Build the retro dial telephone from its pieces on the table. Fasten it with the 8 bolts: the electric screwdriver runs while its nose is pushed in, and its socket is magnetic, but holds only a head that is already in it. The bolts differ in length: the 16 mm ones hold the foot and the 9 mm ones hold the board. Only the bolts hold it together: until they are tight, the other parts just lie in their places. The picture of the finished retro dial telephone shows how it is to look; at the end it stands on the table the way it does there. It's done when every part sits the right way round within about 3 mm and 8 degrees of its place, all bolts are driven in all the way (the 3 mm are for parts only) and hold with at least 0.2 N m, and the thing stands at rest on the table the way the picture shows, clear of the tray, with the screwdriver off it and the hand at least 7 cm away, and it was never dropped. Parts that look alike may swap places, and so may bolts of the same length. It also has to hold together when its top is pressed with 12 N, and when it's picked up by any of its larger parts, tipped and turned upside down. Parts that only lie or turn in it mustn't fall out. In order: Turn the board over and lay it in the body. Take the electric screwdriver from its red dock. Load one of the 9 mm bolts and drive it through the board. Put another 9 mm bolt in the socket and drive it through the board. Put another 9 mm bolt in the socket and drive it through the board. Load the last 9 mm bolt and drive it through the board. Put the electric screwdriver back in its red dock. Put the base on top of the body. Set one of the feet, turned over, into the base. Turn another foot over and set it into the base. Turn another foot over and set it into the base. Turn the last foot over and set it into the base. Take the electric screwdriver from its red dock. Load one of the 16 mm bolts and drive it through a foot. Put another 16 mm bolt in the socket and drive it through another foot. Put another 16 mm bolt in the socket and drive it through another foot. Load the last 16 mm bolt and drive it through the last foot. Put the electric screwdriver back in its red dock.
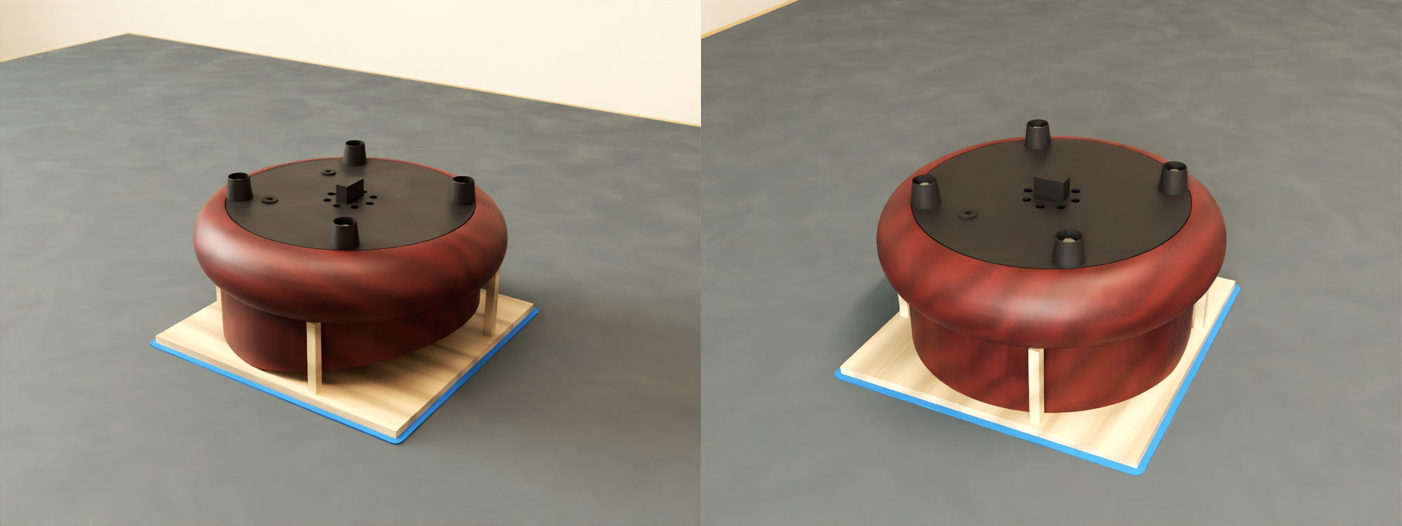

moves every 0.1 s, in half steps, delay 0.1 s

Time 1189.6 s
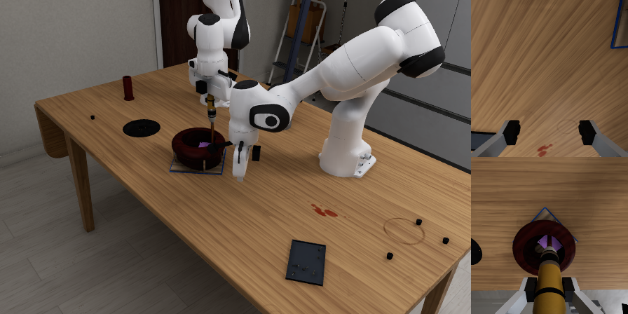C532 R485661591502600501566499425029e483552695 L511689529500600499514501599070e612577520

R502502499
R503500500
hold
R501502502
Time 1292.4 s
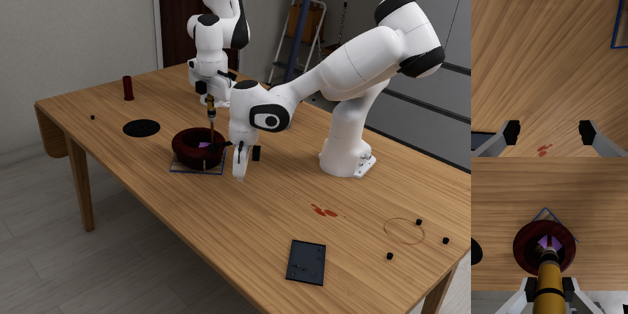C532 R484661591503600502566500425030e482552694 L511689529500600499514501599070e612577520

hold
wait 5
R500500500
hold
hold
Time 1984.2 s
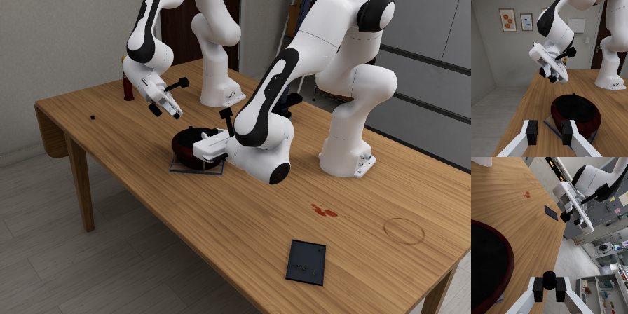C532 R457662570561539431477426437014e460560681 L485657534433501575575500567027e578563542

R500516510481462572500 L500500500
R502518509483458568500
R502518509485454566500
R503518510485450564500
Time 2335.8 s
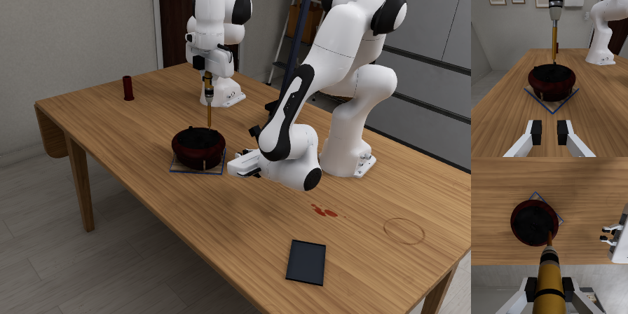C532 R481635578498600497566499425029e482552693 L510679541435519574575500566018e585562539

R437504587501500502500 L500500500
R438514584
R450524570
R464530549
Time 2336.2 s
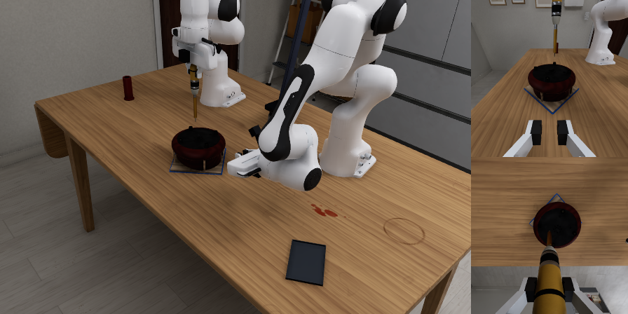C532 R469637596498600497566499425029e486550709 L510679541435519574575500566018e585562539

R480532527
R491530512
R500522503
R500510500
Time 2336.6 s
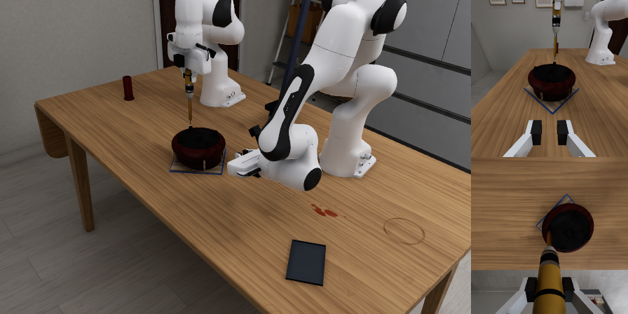C532 R465644602498600498566500425029e487549712 L510679541435519574575500566018e585562539

hold
R500498500
hold
hold
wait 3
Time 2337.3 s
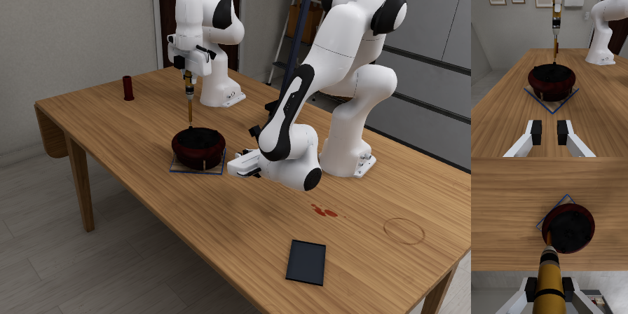C532 R465644602497600498566500425029e487550712 L510679541435519574575500566018e585562539

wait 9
R500500500
R502504499
R502508499
R502510499
R502508499
hold
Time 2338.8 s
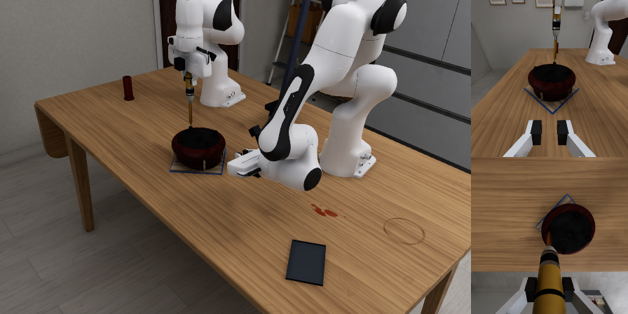C532 R465646601497600498566500425029e487550711 L510679541435519574575500566018e585562539

hold
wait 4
R499500498
hold
hold
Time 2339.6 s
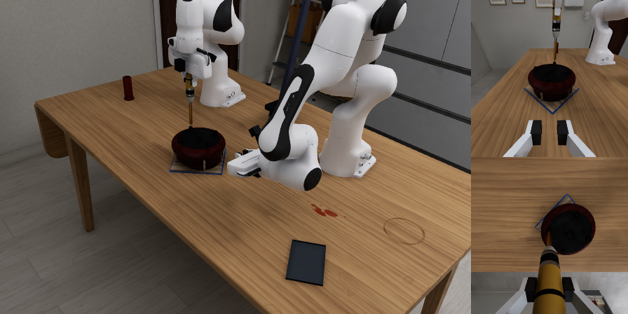C532 R465647601497600498566500425029e486550710 L510679541435519574575500566018e585562539

R498498501
hold
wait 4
R500500500
R500502500
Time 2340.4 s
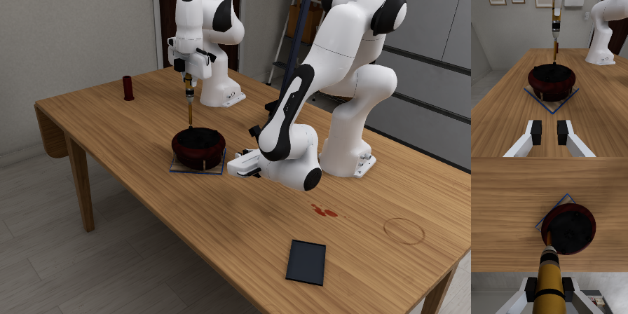C532 R465647601497600498566500425029e486550710 L510679541435519574575500566018e585562539

hold
hold
R500500500
R500502500
hold
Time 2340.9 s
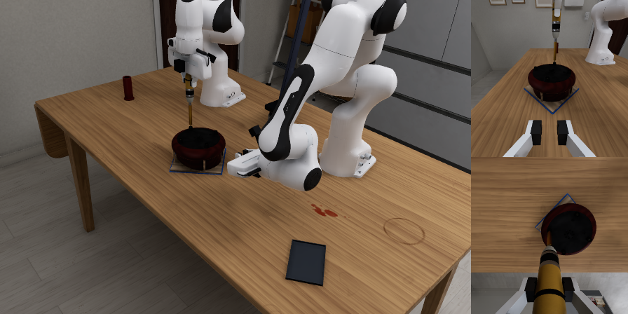C532 R465647601497600498566500425029e486550710 L510679541435519574575500566018e585562539

hold
hold
R500500500
R500502500
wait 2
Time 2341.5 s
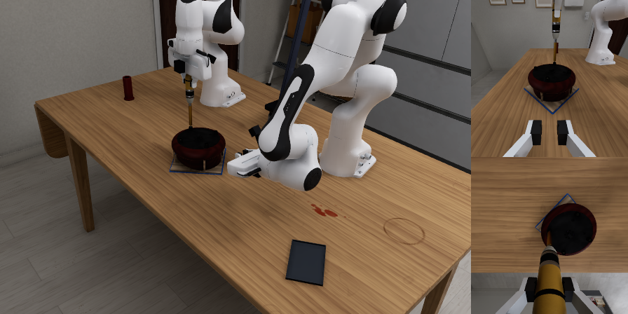C532 R465648601497600498566500425029e486550710 L510679541435519574575500566018e585562539

R500500500
hold
R500502500
hold
hold
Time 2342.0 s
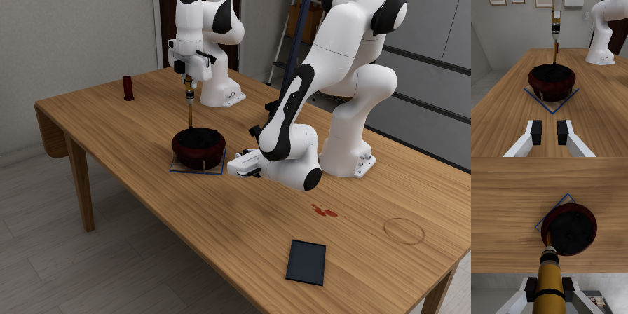C532 R465648601497600498566500425029e486550710 L510679541435519574575500566018e585562539

R500500500
hold
hold
hold
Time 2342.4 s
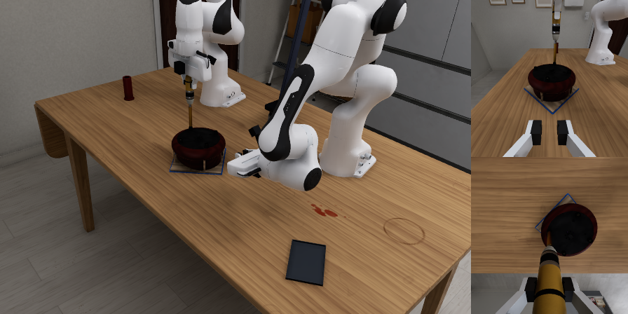C532 R465649601497600498566500425029e486550709 L510679541435519574575500566018e585562539

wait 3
R500500500
R502500499
R503502498
R505500496
R504500502
R501502504
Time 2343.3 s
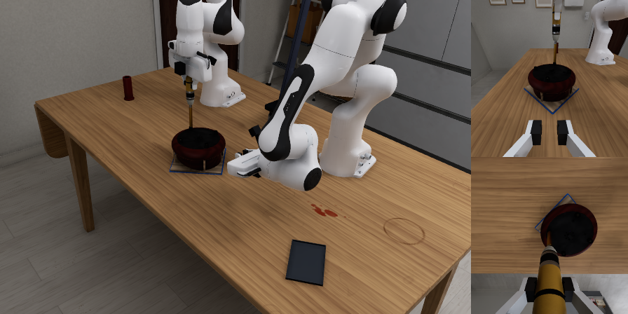C532 R465649601497600498566500425029e486550709 L510679541435519574575500566018e585562539

R496502505
R494502502
R494502499
R496502495
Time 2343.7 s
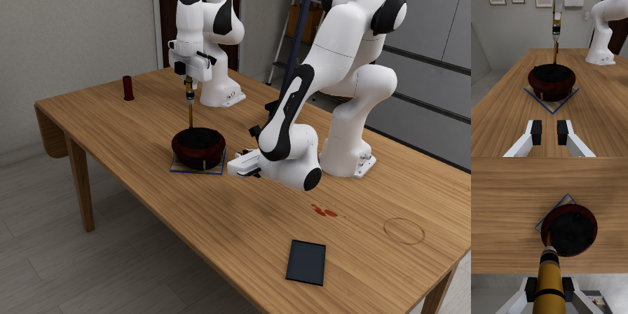C532 R465649602498600497566500425029e486550710 L510679541435519574575500566018e585562539

R502502496
R505502496
R506502501
R504502505
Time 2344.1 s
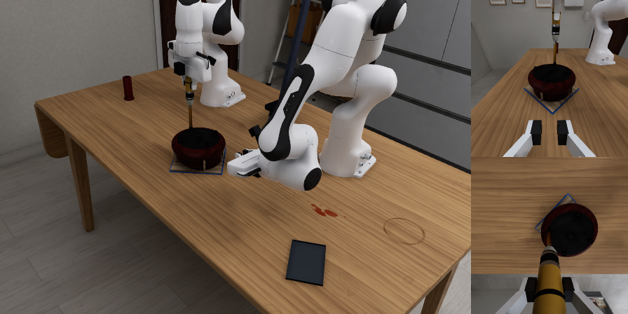C532 R465649601497600498566501425029e486550709 L510679541435519574575500566018e585562539

R501500504
R497502502
hold
R498502497
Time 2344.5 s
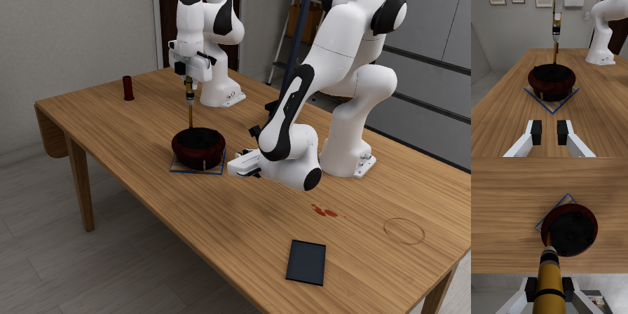C532 R465649601497600497566500425029e486550709 L510679541435519574575500566018e585562539

hold
R500502497
hold
R501500502
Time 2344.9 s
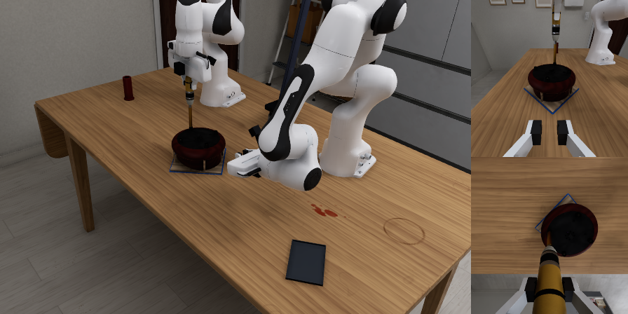C532 R465649601498600498566500425029e486550709 L510679541435519574575500566018e585562539

hold
hold
hold
hold
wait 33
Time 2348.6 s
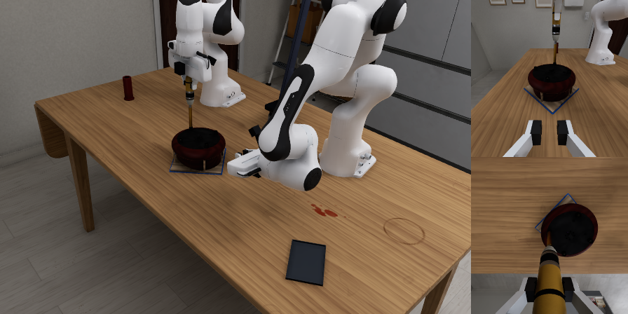C532 R465649601497600498566500425029e486550709 L510679541435519574575500566018e585562539

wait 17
R500504500
R500510500
R500512500
R500510500
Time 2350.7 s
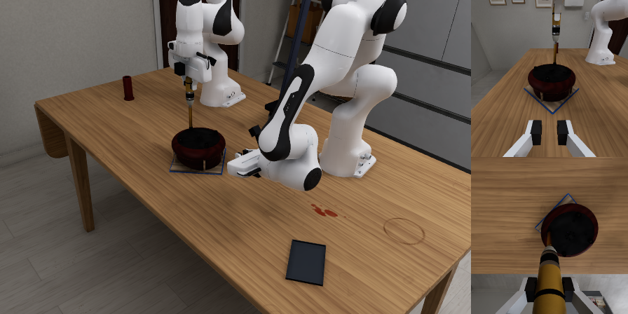C532 R465650601497600498566500425029e486550709 L510679541435519574575500566018e585562539

R500510500
R501512502
hold
R500510500
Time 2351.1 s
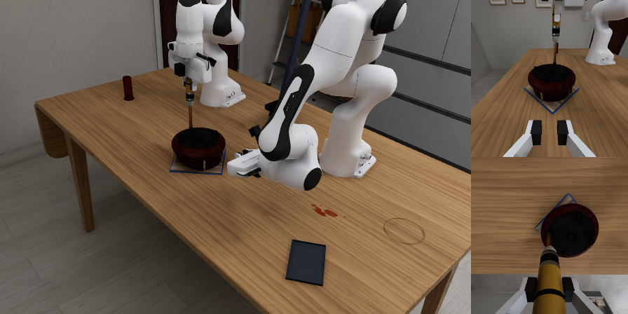C532 R465651601497600498566500425029e486550708 L510679541435519574575500566018e585562539

R500512500
hold
hold
hold
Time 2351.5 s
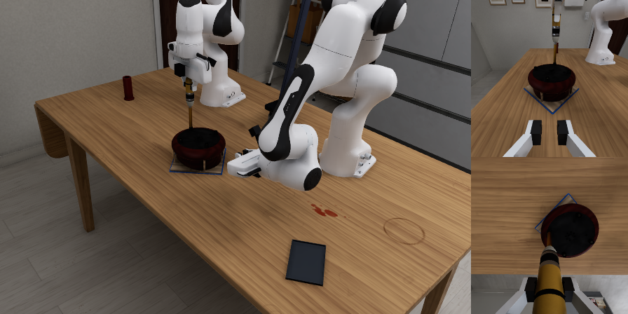C532 R465651601497600498566501425029e486550708 L510679541435519574575500566018e585562539

R501512502
hold
hold
hold
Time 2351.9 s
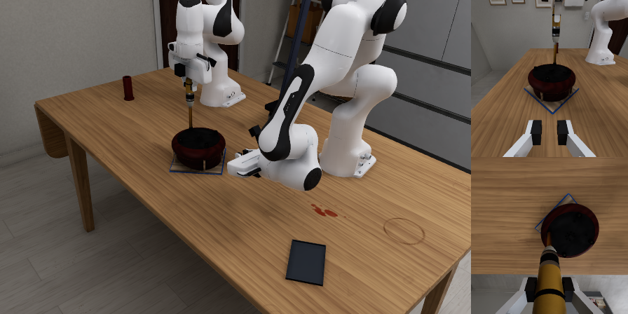C532 R465651601497600498566501425029e486550708 L510679541435519574575500566018e585562539

R500512500
R500514500
hold
R501512502
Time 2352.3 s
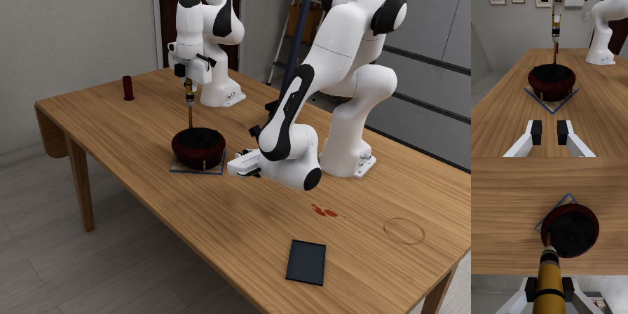C532 R465651601497600498566501425029e485550708 L510679541435519574575500566018e585562539

hold
hold
R501512502
hold
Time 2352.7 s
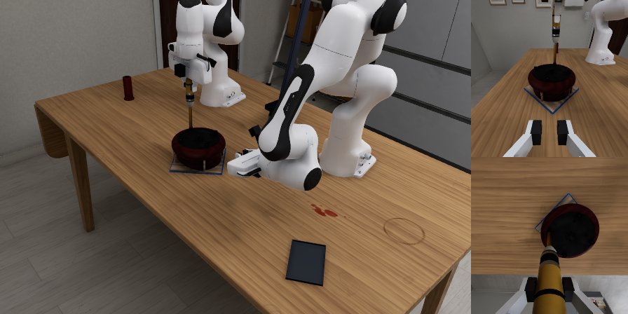C532 R465651601497600498566501425029e486550708 L510679541435519574575500566018e585562539

R501514502
hold
R500512500
hold
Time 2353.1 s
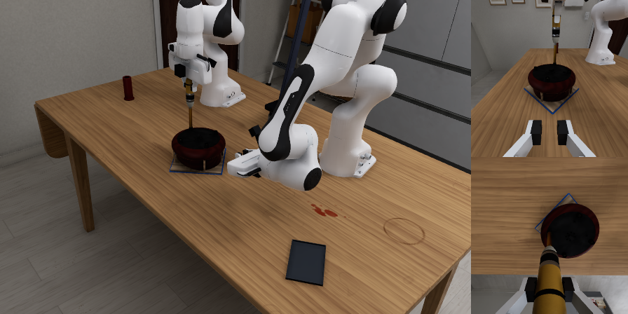C532 R465651601497600498566501425029e485550708 L510679541435519574575500566018e585562539

hold
R500512503
hold
R501512502
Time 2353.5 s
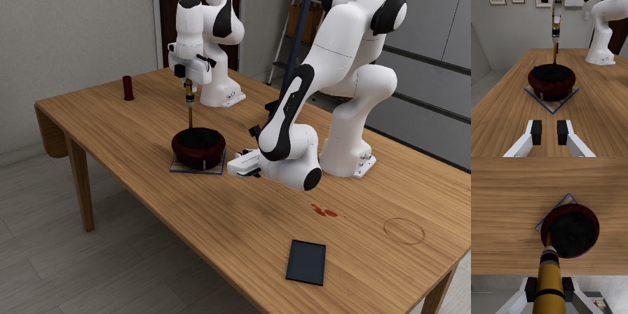C532 R465652601497600498566500425029e485550708 L510679541435519574575500566018e585562539

hold
R501514502
hold
hold
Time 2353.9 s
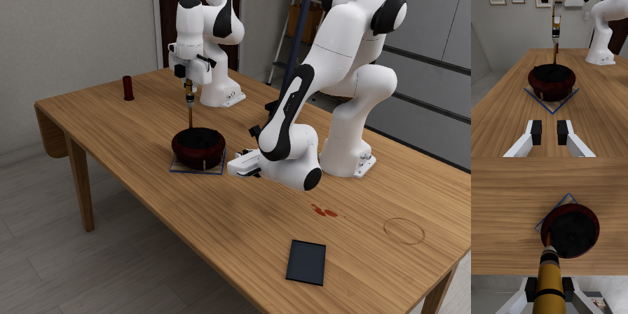C532 R465652601497600498566501425029e485550708 L510679541435519574575500566018e585562539

hold
hold
hold
hold
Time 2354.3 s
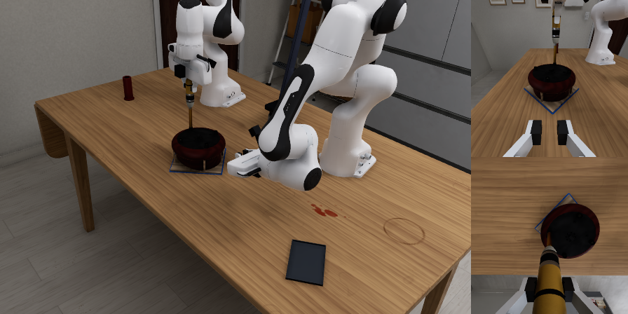C532 R465652601497600498566501425029e485550708 L510679541435519574575500566018e585562539

hold
Re508500494
R500512500
hold
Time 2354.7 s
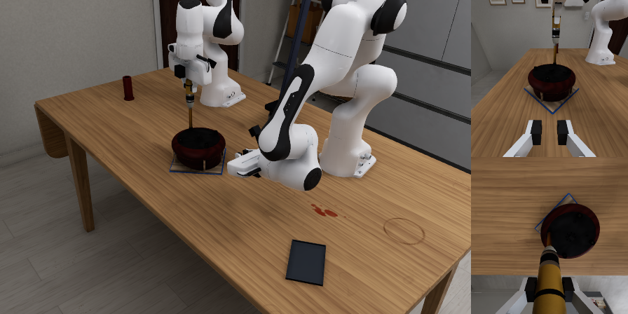C532 R465652601497600498566501425029e486550708 L510679541435519574575500566018e585562539

R501514502
hold
R501512502
hold
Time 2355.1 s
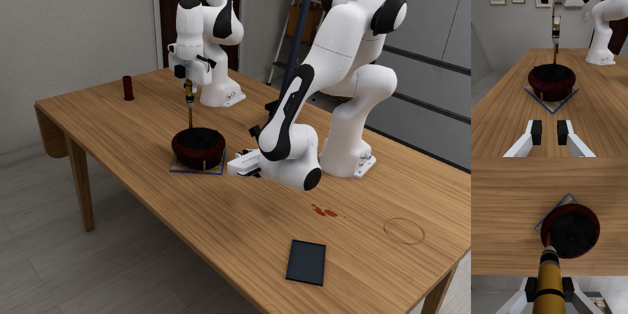C532 R465652601497600498567501425029e487550707 L510679541435519574575500566018e585562539

hold
hold
hold
hold
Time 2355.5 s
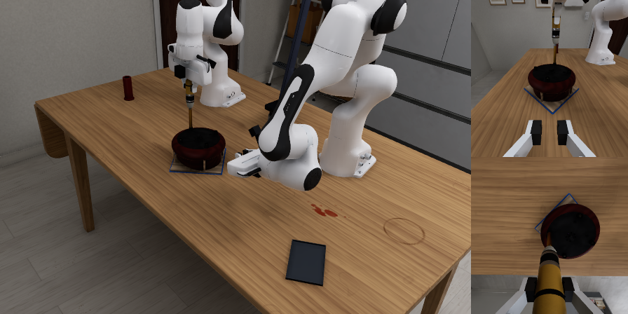C532 R465652601497600498566501425029e487550707 L510679541435519574575500566018e585562539

hold
hold
hold
hold
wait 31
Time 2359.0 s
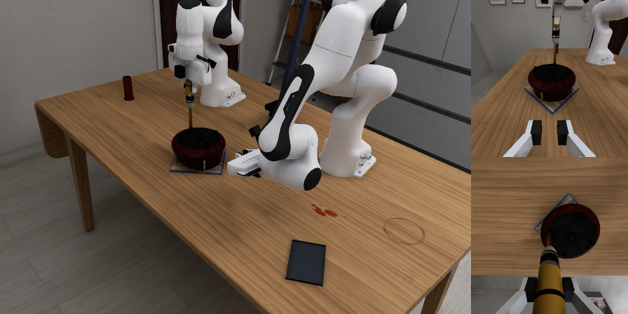C532 R465652601497600498566501425029e487550707 L510679541435519574575500566018e585562539

hold
hold
hold
hold
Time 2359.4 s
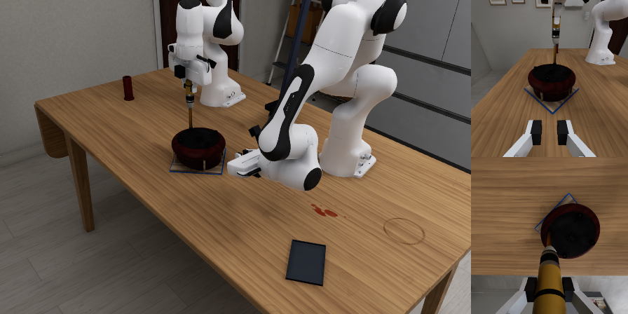C532 R465652601497600498566501425029e487550707 L510679541435519574575500566018e585562539

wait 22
R501508502
R501502502
R501498502
R501494502
R501492502
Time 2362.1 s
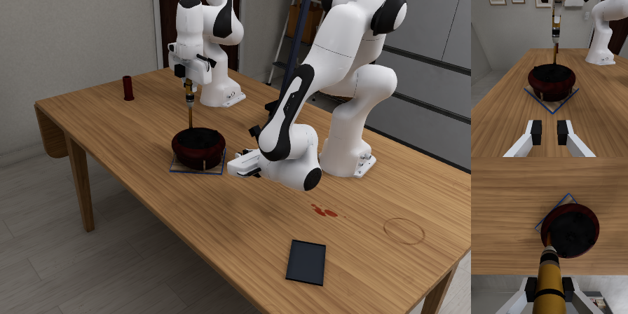C532 R465651601497600498566500425029e487550708 L510679541435519574575500566018e585562539

R500488500
R500484500
hold
hold
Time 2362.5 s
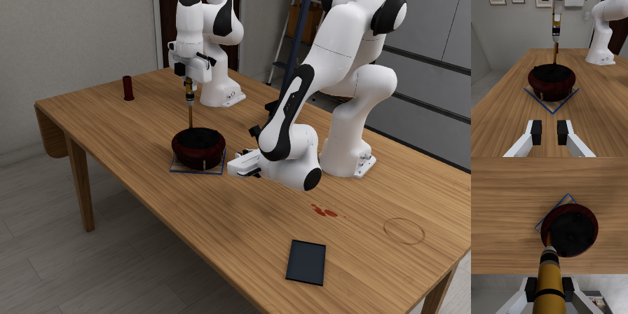C532 R465650601497600498566500425029e487550709 L510679541435519574575500566018e585562539

hold
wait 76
R497496500
R484484502
R463472508
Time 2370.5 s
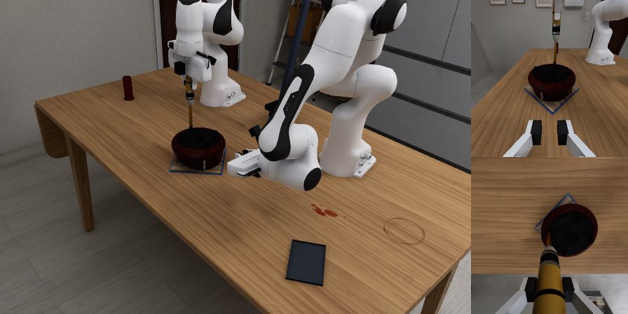C532 R465649601497600498566500425029e487550709 L510679541435519574575500566018e585562539

R436466518
R418468531
R411470544
R414474552
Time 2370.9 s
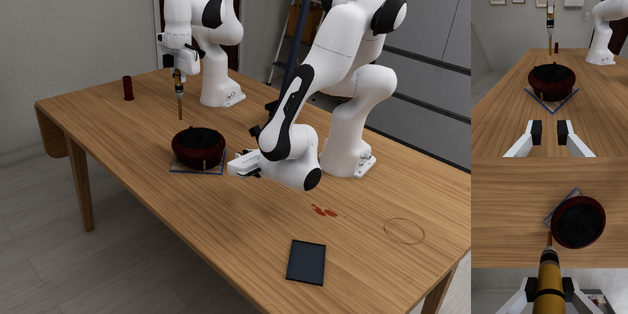C532 R453643605497600498566500425029e488550713 L510679541435519574575500566018e585562539

R416478561
R420480567
R422484573
R423486575
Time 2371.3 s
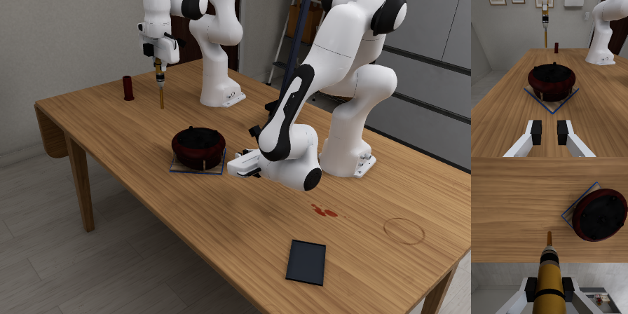C532 R436639618498600498566500425029e490550719 L510679541435519574575500566018e585562539

R426490578
R430490580
R431492582
R431492584
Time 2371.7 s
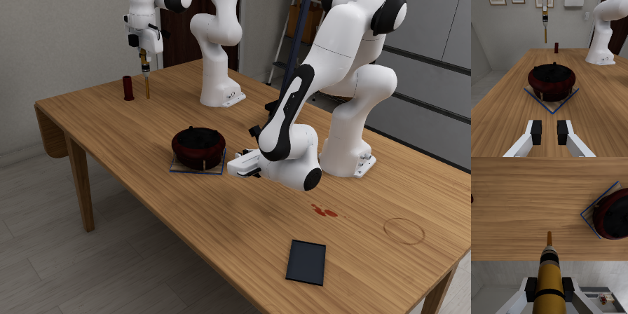C532 R420637634498600498566500425029e492550725 L510679541435519574575500566018e585562539

R435494586
R436496588
R439498588
R440498590
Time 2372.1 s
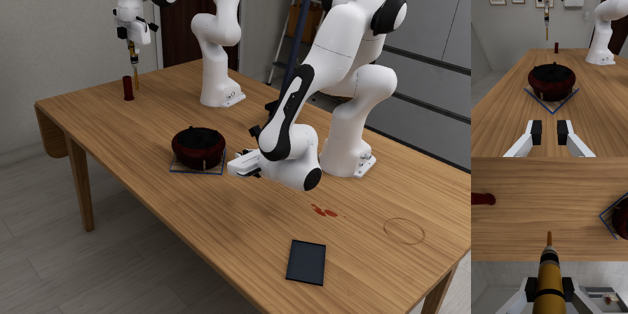C532 R406636653497600498566500425029e494551729 L510679541435519574575500566018e585562539

R444502592
R445504594
R451506594
R453506595
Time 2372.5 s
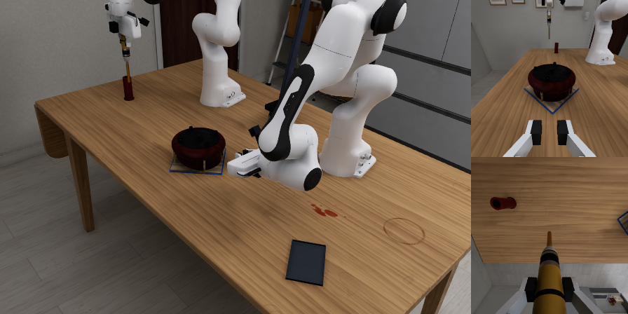C532 R395636672497600498566500425029e495552731 L510679541435519574575500566018e585562539

R457510597
R461514599
R468518601
R474520599
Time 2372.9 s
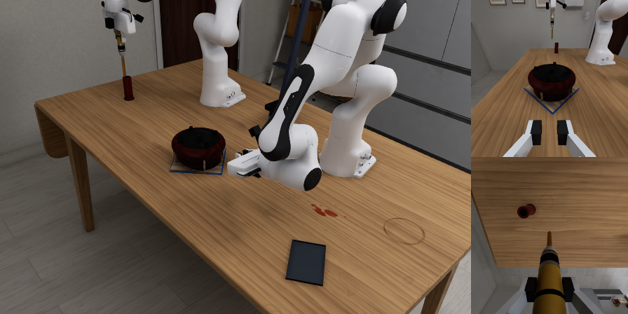C532 R386638693498600498566500425029e495552732 L510679541435519574575500566018e585562539

R484526592
R495534576
R500544547
R501550522
